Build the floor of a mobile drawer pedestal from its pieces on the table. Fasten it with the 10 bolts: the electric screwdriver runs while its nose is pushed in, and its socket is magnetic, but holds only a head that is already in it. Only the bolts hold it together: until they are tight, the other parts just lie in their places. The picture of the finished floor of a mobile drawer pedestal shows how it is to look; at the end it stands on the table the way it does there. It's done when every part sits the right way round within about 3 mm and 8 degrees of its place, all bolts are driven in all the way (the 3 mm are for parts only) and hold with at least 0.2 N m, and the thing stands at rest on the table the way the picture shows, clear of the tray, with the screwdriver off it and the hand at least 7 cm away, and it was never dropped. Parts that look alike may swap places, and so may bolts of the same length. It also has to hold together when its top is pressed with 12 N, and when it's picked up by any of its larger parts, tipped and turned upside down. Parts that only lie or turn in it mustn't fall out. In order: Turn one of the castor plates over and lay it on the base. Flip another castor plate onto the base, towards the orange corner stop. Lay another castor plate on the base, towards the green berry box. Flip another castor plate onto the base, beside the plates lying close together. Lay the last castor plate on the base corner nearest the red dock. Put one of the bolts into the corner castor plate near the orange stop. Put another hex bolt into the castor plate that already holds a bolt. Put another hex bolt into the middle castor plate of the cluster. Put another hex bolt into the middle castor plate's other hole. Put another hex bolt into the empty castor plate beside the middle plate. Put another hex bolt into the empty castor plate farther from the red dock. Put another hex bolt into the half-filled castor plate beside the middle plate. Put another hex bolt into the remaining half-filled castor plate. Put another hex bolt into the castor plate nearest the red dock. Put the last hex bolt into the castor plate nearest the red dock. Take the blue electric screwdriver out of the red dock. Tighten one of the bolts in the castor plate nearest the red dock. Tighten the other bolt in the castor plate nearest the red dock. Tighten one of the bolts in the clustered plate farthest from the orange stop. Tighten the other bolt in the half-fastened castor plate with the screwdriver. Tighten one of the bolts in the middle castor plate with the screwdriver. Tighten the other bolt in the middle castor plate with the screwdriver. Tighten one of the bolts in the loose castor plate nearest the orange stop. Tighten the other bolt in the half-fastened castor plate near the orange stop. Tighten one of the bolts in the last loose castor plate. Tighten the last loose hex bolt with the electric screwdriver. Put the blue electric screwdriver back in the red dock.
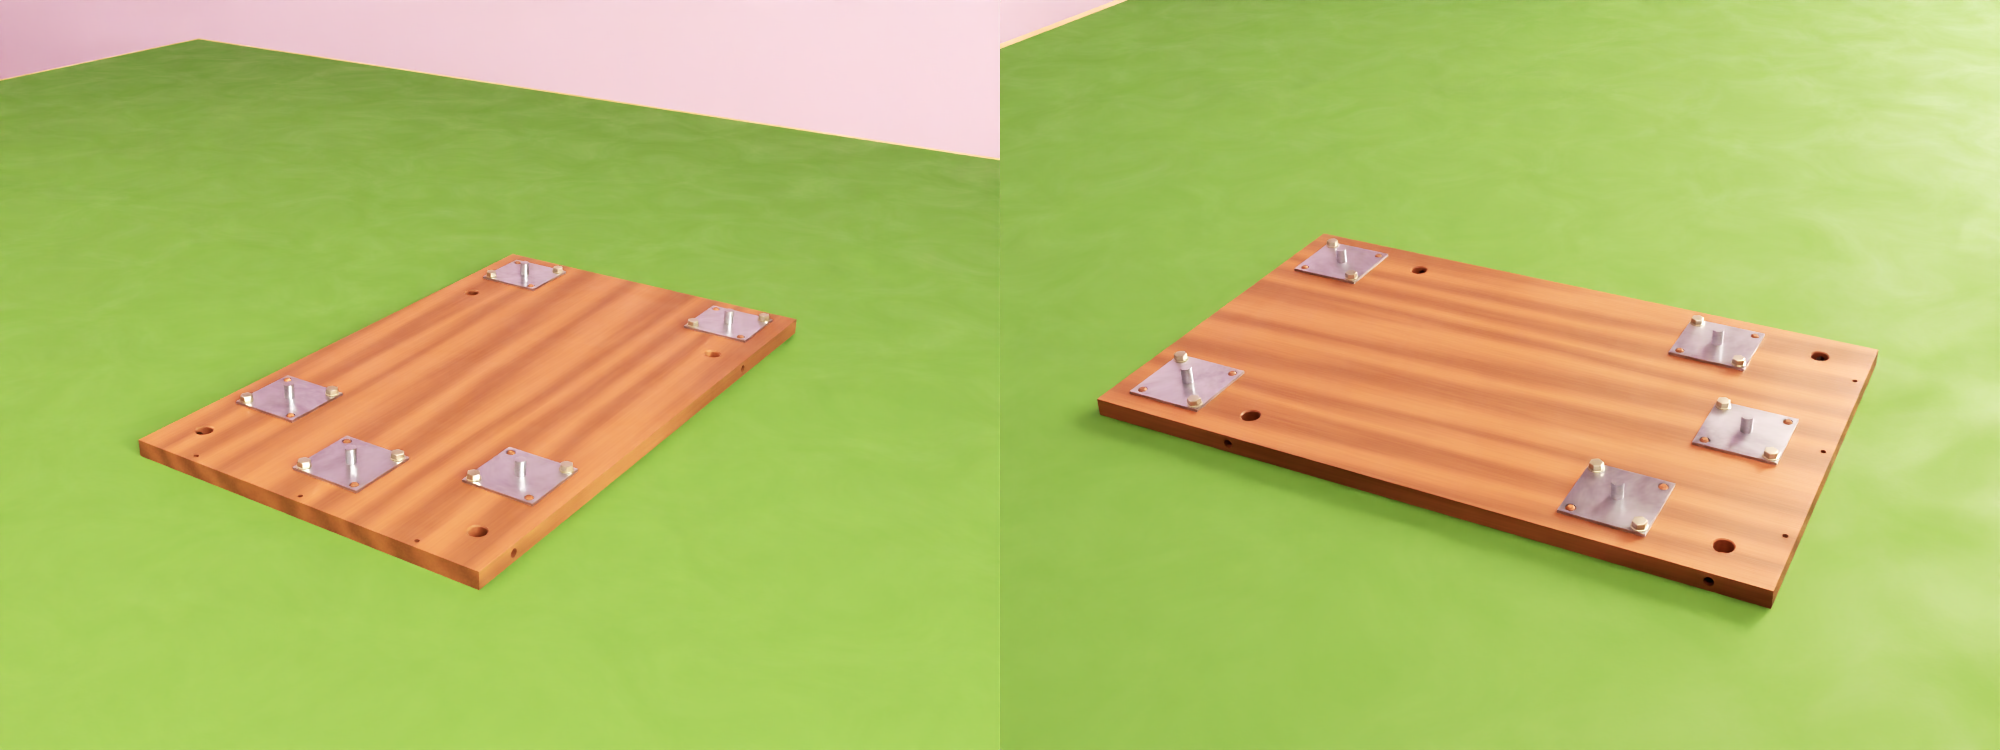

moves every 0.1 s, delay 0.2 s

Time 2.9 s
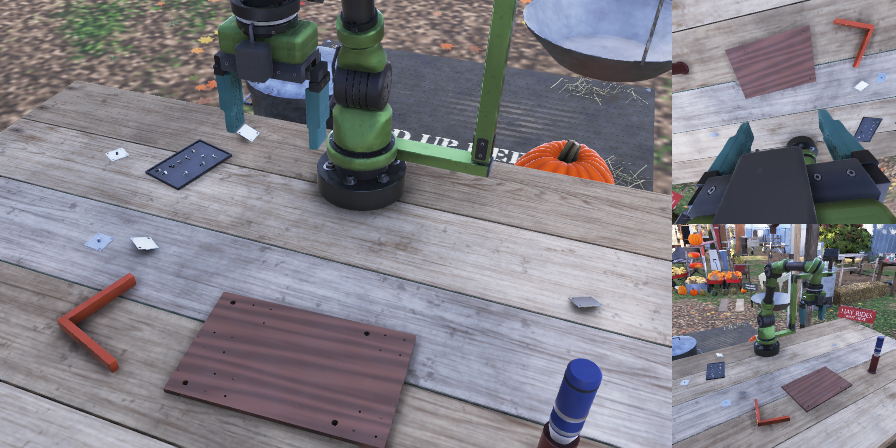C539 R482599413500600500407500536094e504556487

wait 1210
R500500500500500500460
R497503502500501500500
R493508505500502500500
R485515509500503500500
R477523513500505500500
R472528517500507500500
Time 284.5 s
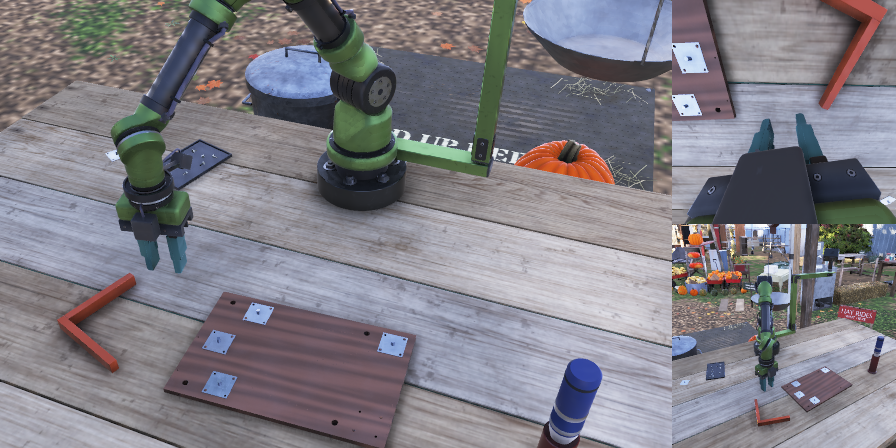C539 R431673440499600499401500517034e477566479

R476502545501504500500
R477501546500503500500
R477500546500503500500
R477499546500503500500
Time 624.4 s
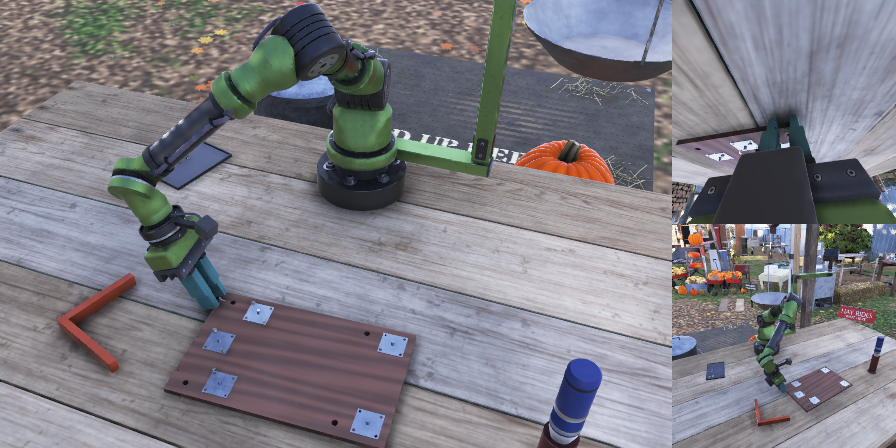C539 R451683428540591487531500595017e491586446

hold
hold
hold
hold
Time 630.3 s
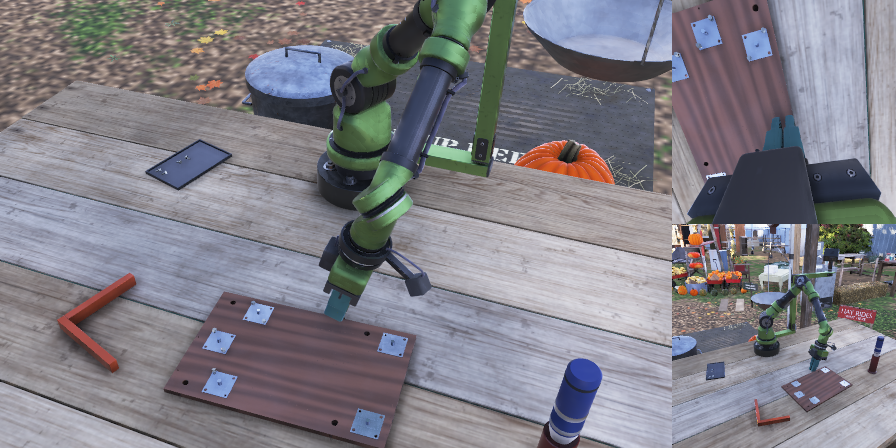C539 R500676414470595512536500593006e542574464

R521505494504501510500e510515490
R511507496502501506500
R503507499501500502500e500505494
R501505500
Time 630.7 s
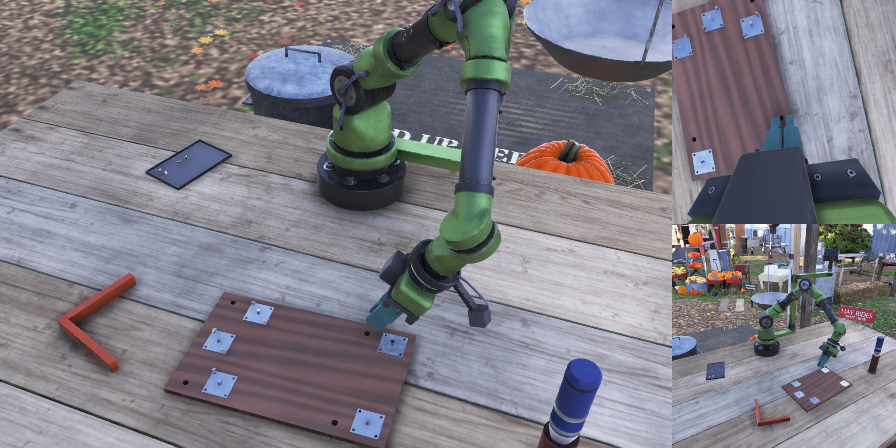C539 R513676411452586519538500593006e547579461

hold
hold
hold
hold
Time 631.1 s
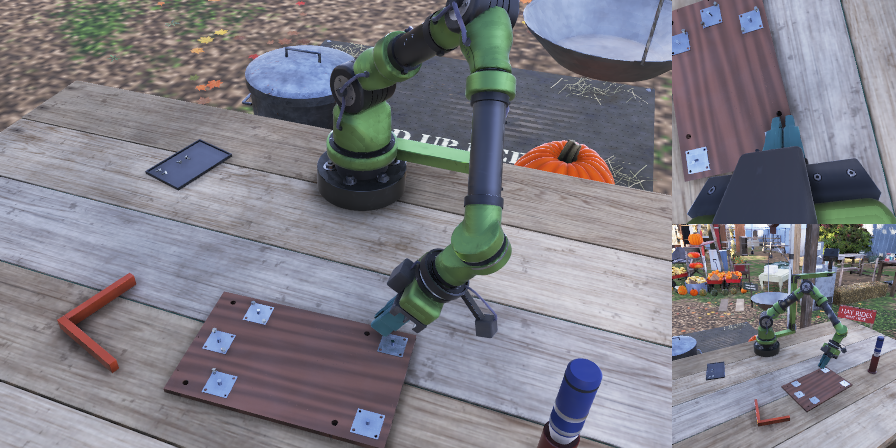C539 R514678410451585520538500593006e547581459

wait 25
R499501500
R499502500e496499497
R499502500500501501500
R500501501e495499497
R500500501501500501500
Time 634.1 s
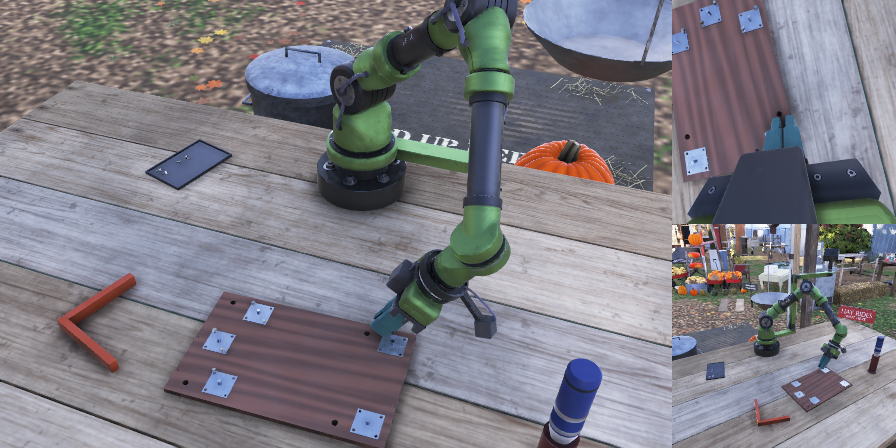C539 R514679410451585520538500593006e546581459

R499500500501500502500e496501496
R500501499501501503500
R500501500501502503500e498503495
R500501500501501503500
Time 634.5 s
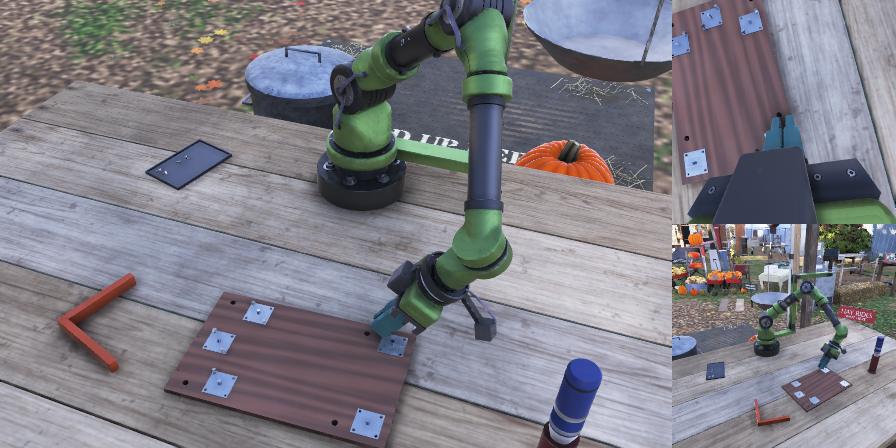C539 R514679410449583521538500592006e545581458

R500501500501501503500e497503496
R500501500501501503500
R500501501501501502500e497503495
R501501501501501502500
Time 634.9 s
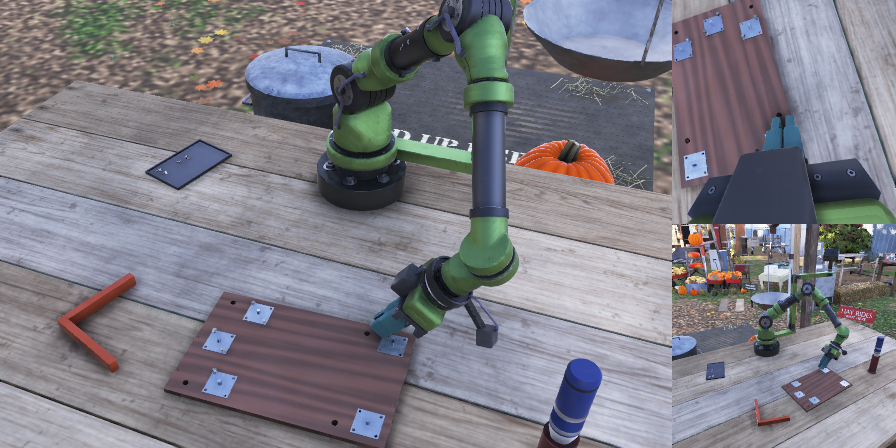C539 R514679410445580524540500592006e544582456

R501500501502501503500e497503496
R501500500502501503500
R500500500501502502500e497503495
R501500500501502503500
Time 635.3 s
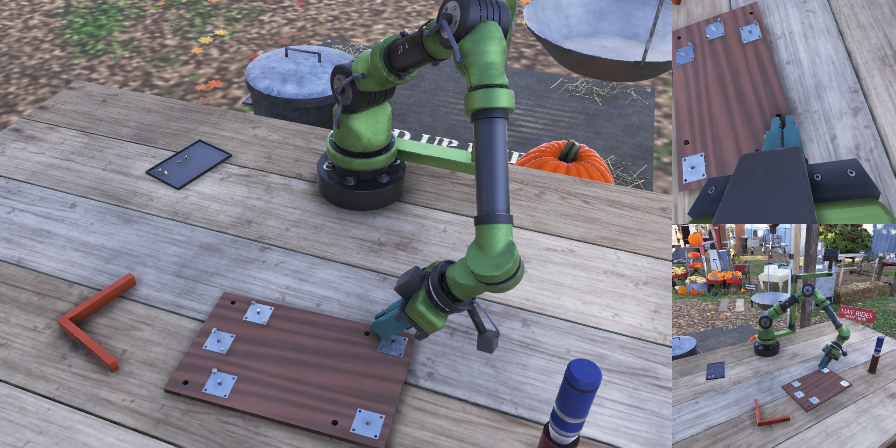C539 R514679410442577526541500591006e544583454

R501500499502502504500e498506494
R501500499503501505500
R501500499503502505500e500510493
R501500499503502506500
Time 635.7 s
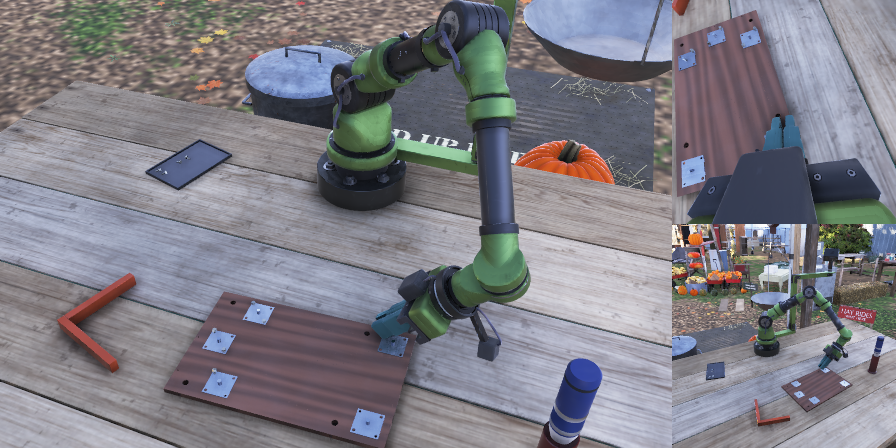C539 R514679410439574529544500590006e543585452

R501501500503502505500
R501501500502503504500
R500500500501504503500
R500500500501504501500
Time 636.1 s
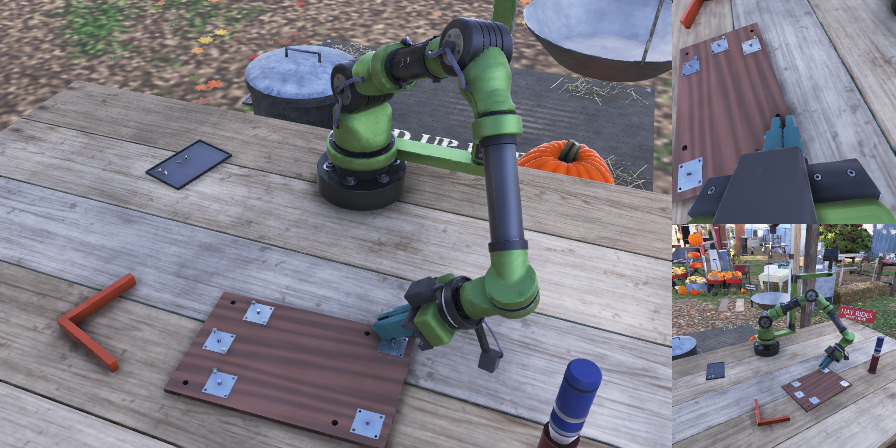C539 R515680410435567535547500588006e544590450

R500501500500504500500
R500502501500503500500
R500501500500503500506
R500501500
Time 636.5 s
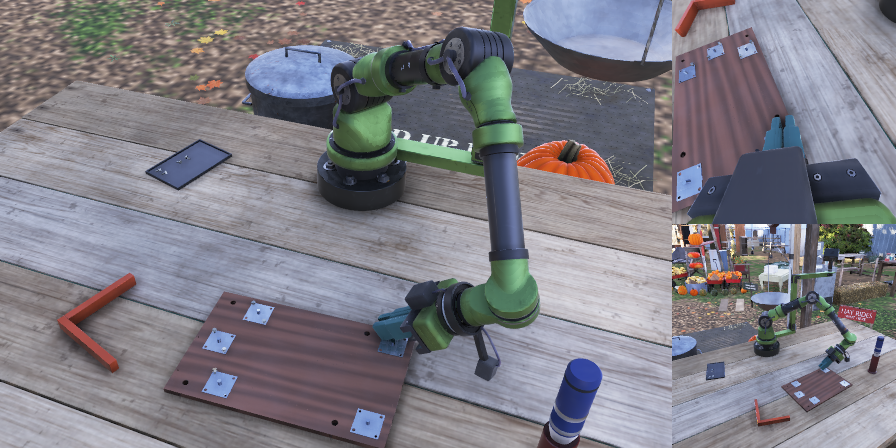C539 R515680410436566539552500586006e545593448

R500501500500501500500
hold
hold
hold
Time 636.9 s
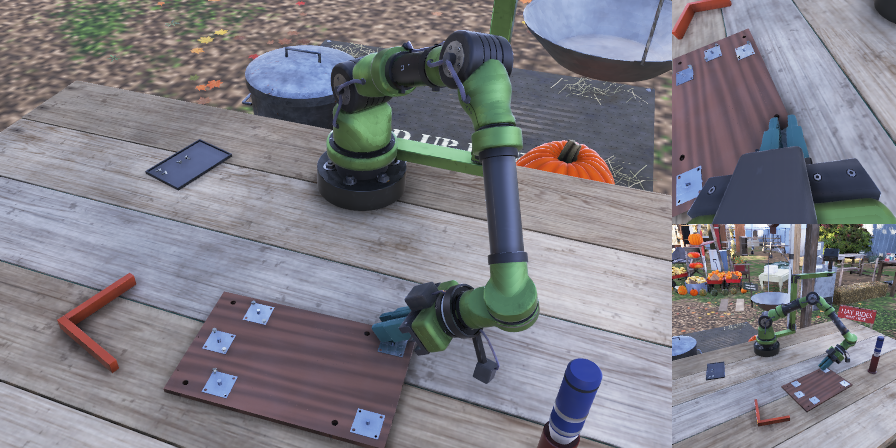C539 R515680410436566541554500584012e545593447

hold
hold
hold
hold
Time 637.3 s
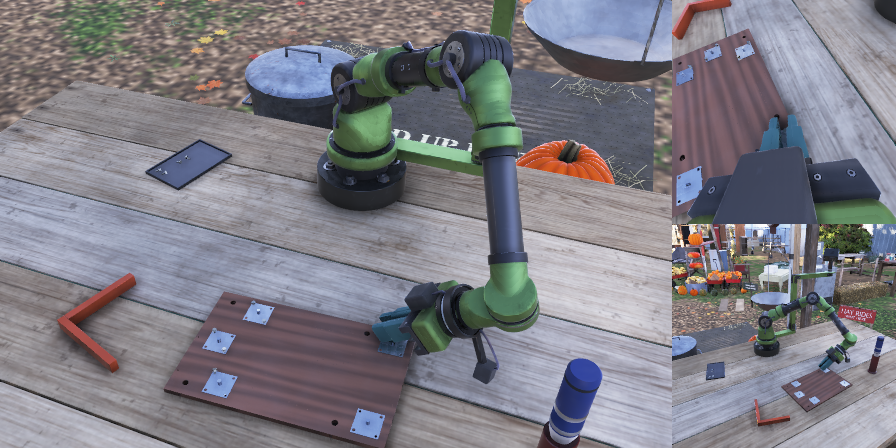C539 R515680410436566540554500584012e545593447

hold
hold
hold
hold
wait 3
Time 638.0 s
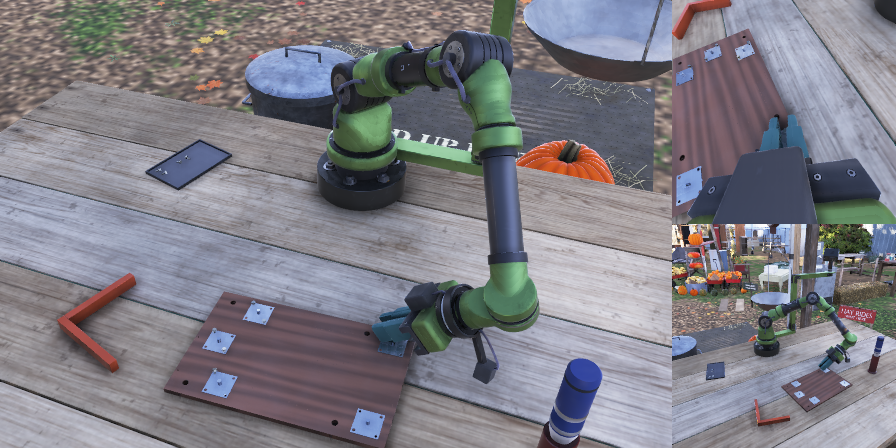C539 R515680410436566540554500584012e545593447

hold
hold
hold
hold
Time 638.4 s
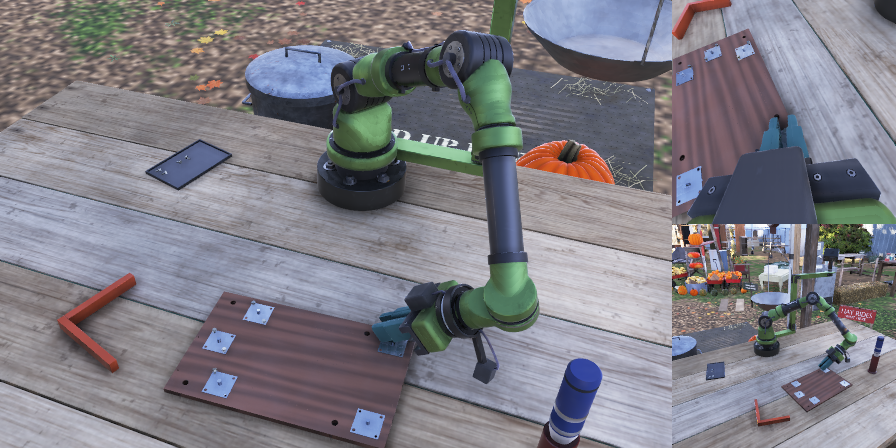C539 R515680410436566540554500584012e545593447

hold
hold
hold
hold
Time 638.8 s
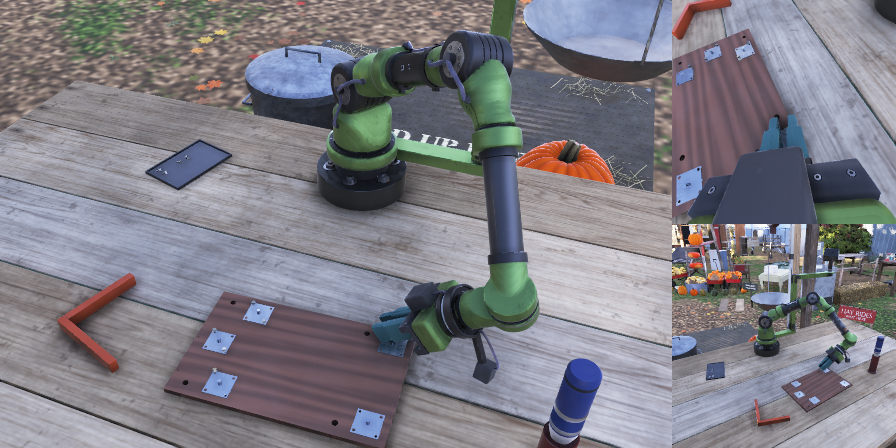C539 R515680410436566540554500584012e545593447

hold
hold
hold
hold
hold
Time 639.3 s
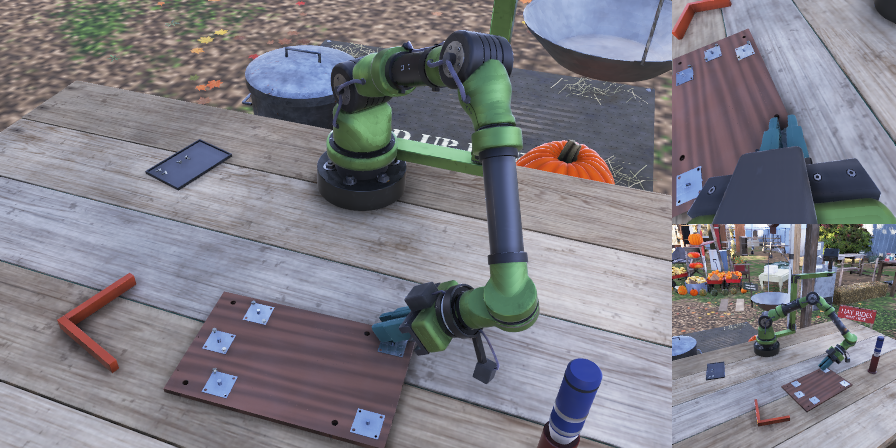C539 R515680410436566540554500584012e545593447

hold
hold
hold
hold
hold
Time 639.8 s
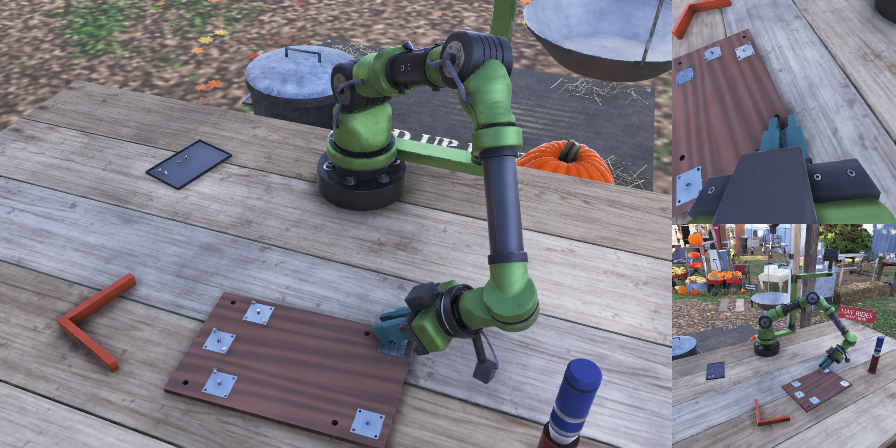C539 R515680410436566540554500584012e545593447

hold
hold
hold
hold
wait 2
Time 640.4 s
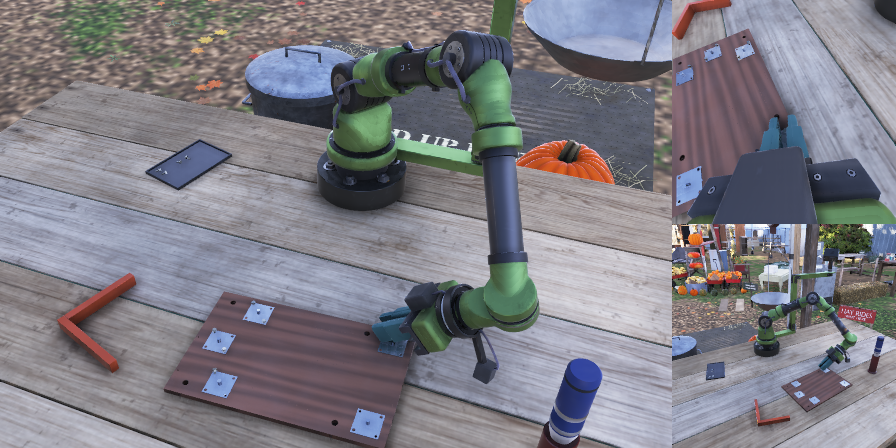C539 R515680410436566540554500584012e545593447

hold
hold
hold
hold
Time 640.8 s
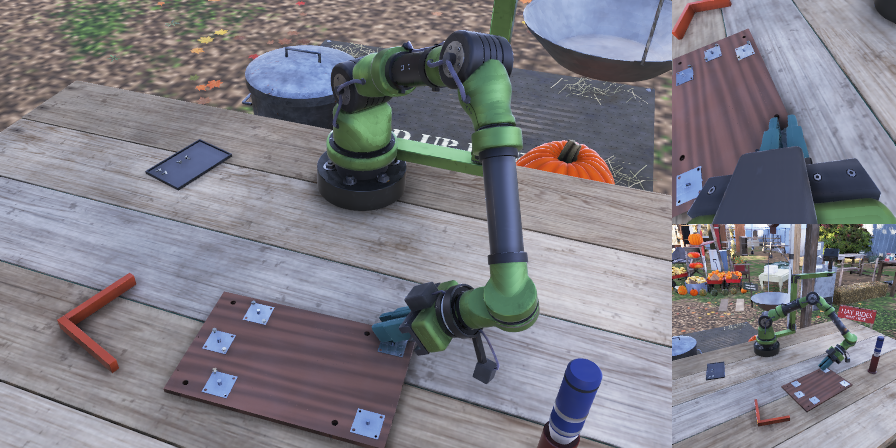C539 R515680410436566540554500584012e545593447

hold
hold
hold
hold
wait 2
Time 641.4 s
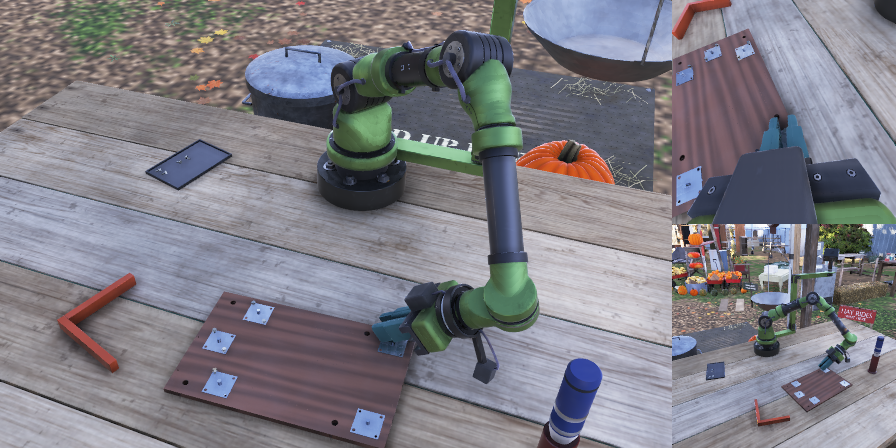C539 R515680410436566540554500584012e545593447

hold
hold
hold
hold
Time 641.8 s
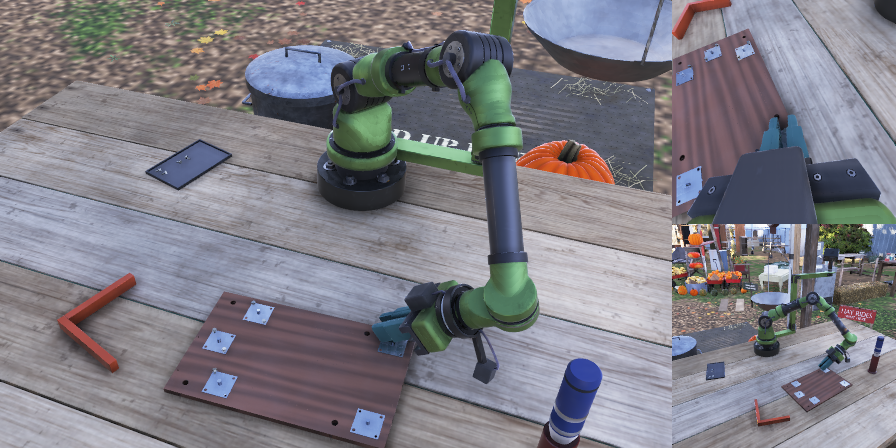C539 R515680410436566540554500584012e545593447

hold
hold
hold
hold
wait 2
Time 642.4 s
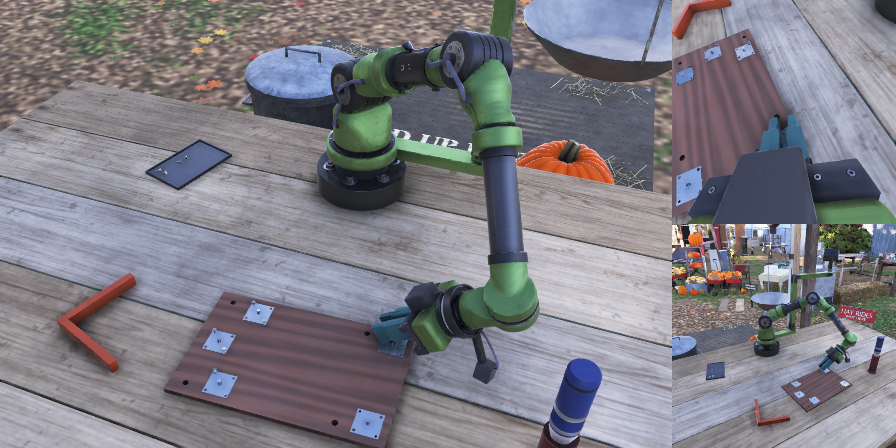C539 R515680410436566540554500584012e545593447

hold
hold
hold
hold
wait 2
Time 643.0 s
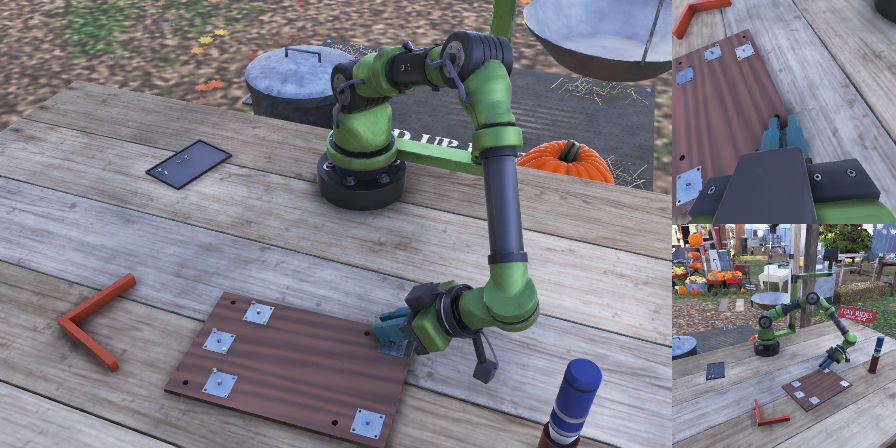C539 R515680410436566540554500584012e545593447

hold
hold
hold
hold
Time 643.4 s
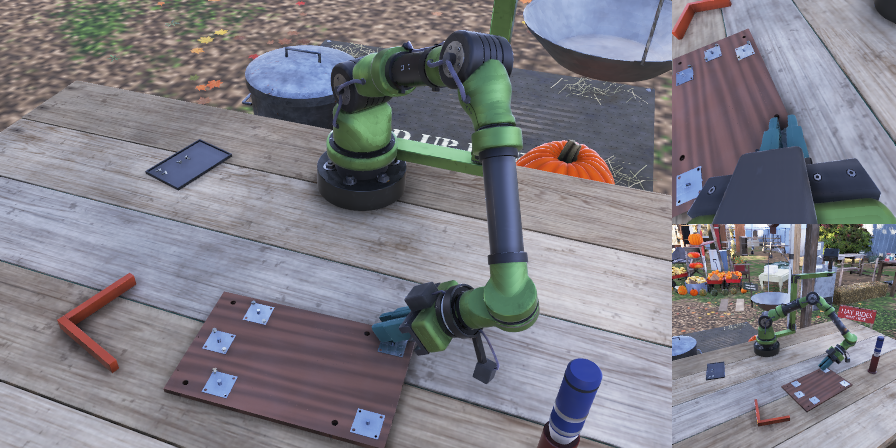C539 R515680410436566540554500584012e545593447

hold
hold
hold
hold
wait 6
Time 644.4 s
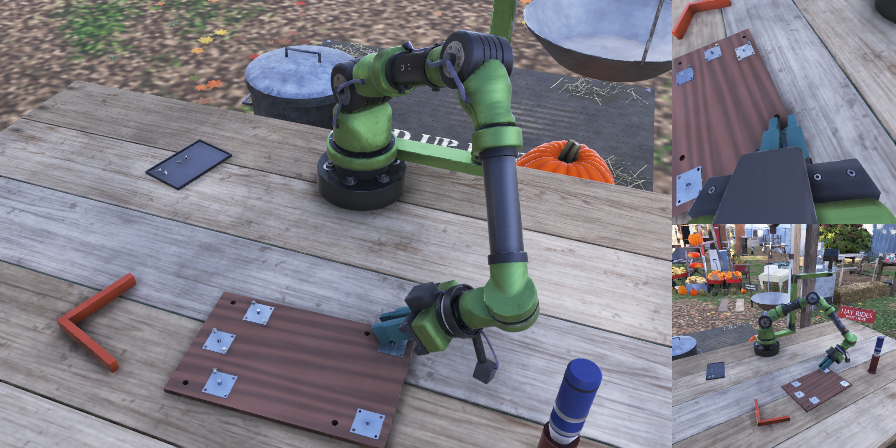C539 R515680410436566540554500584012e545593447

hold
hold
hold
hold
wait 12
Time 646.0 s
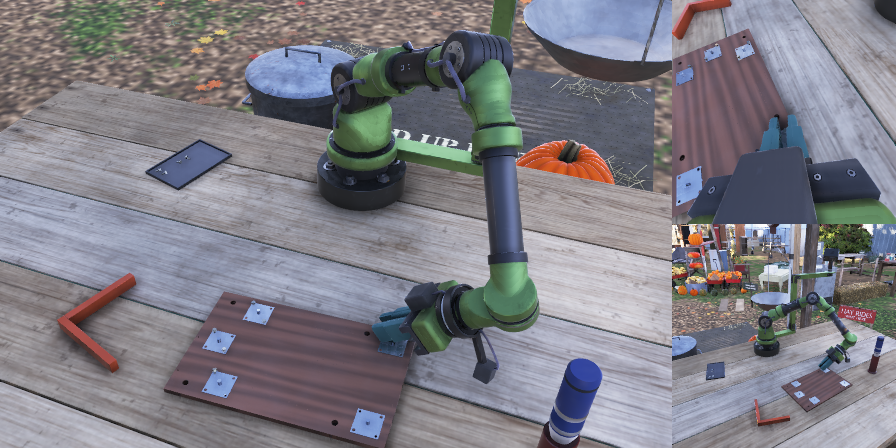C539 R515680410436566540554500584012e545593447

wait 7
R500499500
R500494500
R497489503499502500500
R490486512498506499500
R482487523498511498500
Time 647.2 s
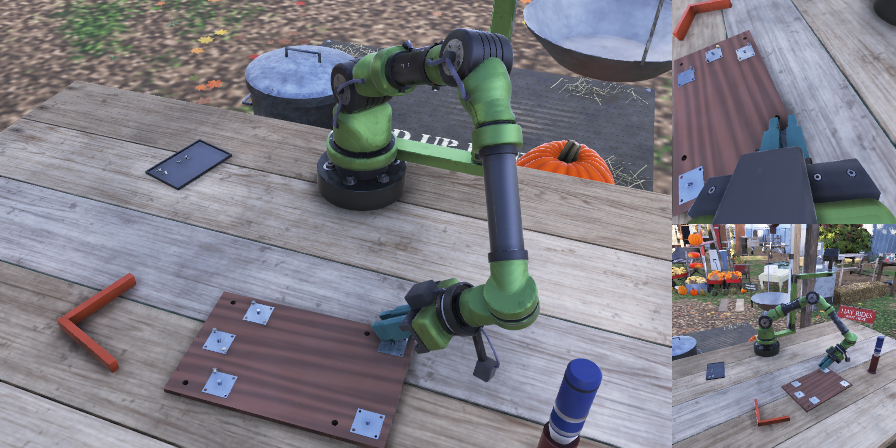C539 R515678410436566541554500584012e544593448

R473493531497515497500
R468499535496518498500
R466501536495519498500
R467500537495519498500
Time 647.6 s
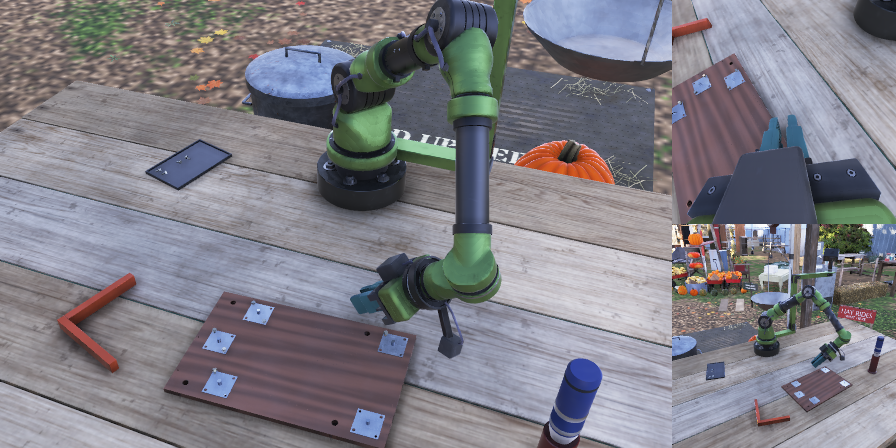C539 R506674421446569548568502574012e539584451

R467498539495519498500
R468498540495519499500
R468498538495519500500
R468498536495519500500
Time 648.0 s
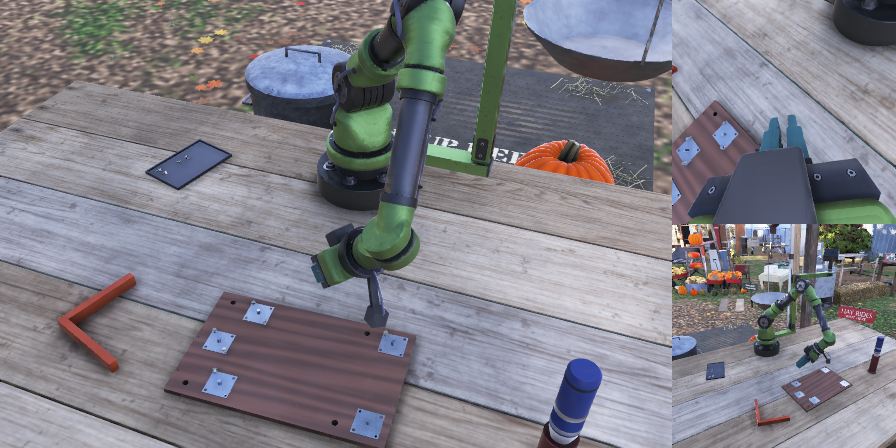C539 R491674437463575555586504551012e530575455

R469499535495519500500
R469499535496519501500
R467499535496519501500e475491508
R465499535495519502500
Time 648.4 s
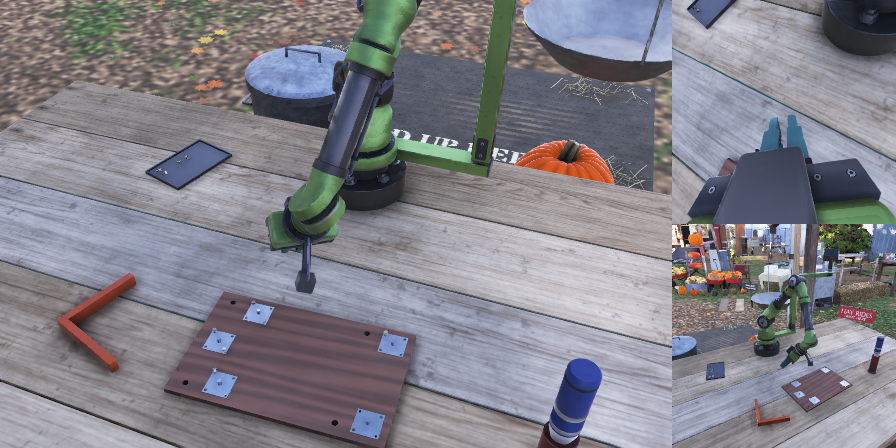C539 R478674453479579558597507525012e520569460

R465500535495519502500
R466501535495519503500
R467501535496519503500
R467500534496519503500
